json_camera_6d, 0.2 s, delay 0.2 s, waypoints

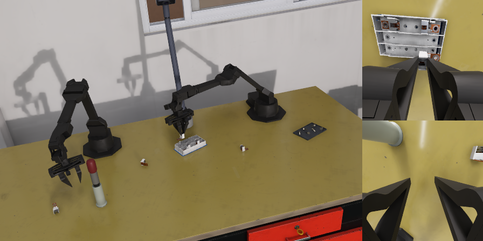R -459 268 1673, 25 83 50, -89 40 -22, 37. L 3 61 1954, 11 87 48, -82 35 -45, 11. Camera 1095, -10 -87 -49
{"right": {"position": [-0.459, 0.268, 1.673], "rotation": [0.385, 0.387, -0.837, -0.888, 0.403, -0.222], "gripper": 0.037}, "left": {"position": [0.003, 0.061, 1.954], "rotation": [0.559, 0.350, -0.752, -0.822, 0.351, -0.448], "gripper": 0.011}}

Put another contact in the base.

{"right": {"position": [-0.515, 0.321, 1.641], "rotation": [0.348, 0.425, -0.836, -0.927, 0.292, -0.238], "gripper": 0.037}, "left": {"position": [0.003, 0.061, 1.954], "rotation": [0.559, 0.350, -0.752, -0.822, 0.351, -0.448], "gripper": 0.002}}
